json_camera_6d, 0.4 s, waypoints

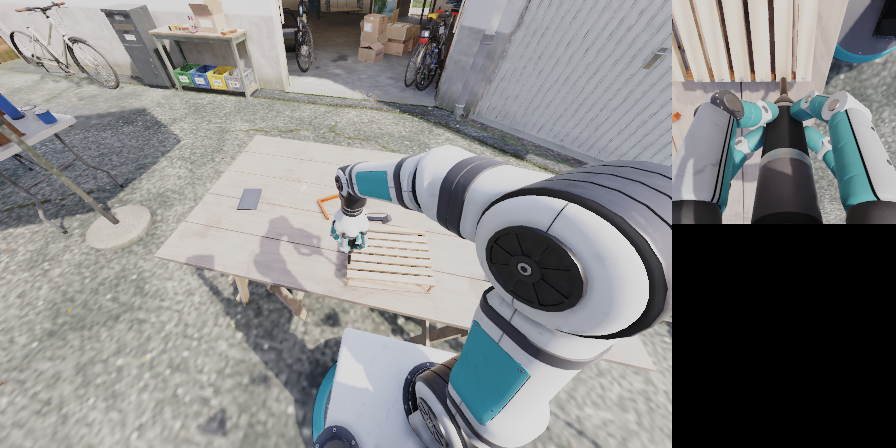R 46 57 718, 2 64 77, -86 40 -31, 29, tips 0 -22 145, 22 -7 145, 13 18 145, -13 18 144, -21 -6 145. Base. Head 13 51. Camera 1577, 0 -63 -78
{"arm": {"position": [0.046, 0.057, 0.718], "rotation": [0.504, 0.657, -0.560, -0.864, 0.397, -0.311], "gripper": 0.029, "thumb": [0.000, -0.022, 0.145], "index": [0.022, -0.007, 0.145], "middle": [0.013, 0.018, 0.145], "ring": [-0.013, 0.018, 0.144], "little": [-0.021, -0.006, 0.145]}, "base": [0.000, 0.000, 0.000], "head": [0.224, 0.893]}

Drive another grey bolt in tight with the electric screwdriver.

{"arm": {"position": [0.046, 0.057, 0.718], "rotation": [0.504, 0.659, -0.559, -0.864, 0.396, -0.312], "gripper": 0.014, "thumb": [0.003, 0.004, 0.128], "index": [-0.015, 0.010, 0.113], "middle": [-0.007, -0.017, 0.112], "ring": [0.010, -0.011, 0.116], "little": [0.009, 0.003, 0.123]}, "base": [0.000, 0.000, 0.000], "head": [0.224, 0.893]}
